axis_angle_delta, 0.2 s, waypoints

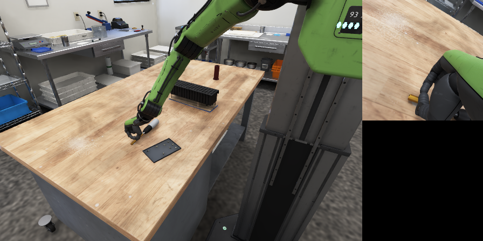R 48 -651 24, 9 -3 -100, -12 -99 2, 0, tips 17 39 106, 19 52 108, 7 44 64, -10 42 57. Base. Camera 581 -80 606, -73 -42 -54, -50 87 0

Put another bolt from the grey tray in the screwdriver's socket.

thumb: 0.1 0.3 -0.1; index: 0.1 -0.2 -0.2; middle: 0.0 0.0 0.0; ring: 0.0 -0.1 0.0
base: 0.0 0.0 0.0
